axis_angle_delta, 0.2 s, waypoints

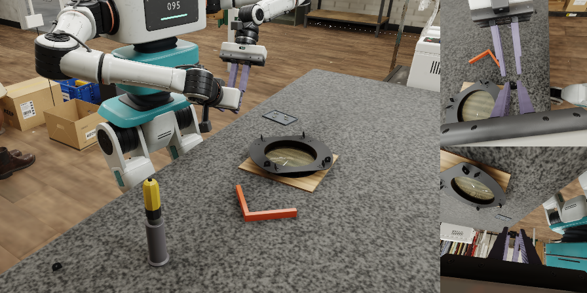R 412 -33 954, -35 75 -56, -91 -42 0, 29. L 390 10 956, 23 -51 -83, -90 -43 1, 18. Base. Camera 1106 -764 1400, -62 62 -49, 71 71 0

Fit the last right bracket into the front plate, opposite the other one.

right position: 0.1 0.0 0.0; rotation: -0.55 0.61 0.57 0.1
left position: 0.0 0.0 0.0; gripper: 1.5
base: 0.0 0.0 0.0
